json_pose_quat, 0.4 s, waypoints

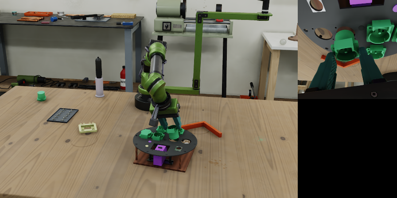R 478 144 882, -47 24 -85, -15 -97 -20, 41. Camera 1726 242 1466, -92 -14 -36, -15 99 1
{"arm": {"position": [0.478, 0.144, 0.882], "rotation": [0.115, -0.960, 0.047, 0.249], "gripper": 0.041}}

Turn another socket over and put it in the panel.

{"arm": {"position": [0.478, 0.144, 0.879], "rotation": [0.114, -0.961, 0.046, 0.249], "gripper": 0.031}}
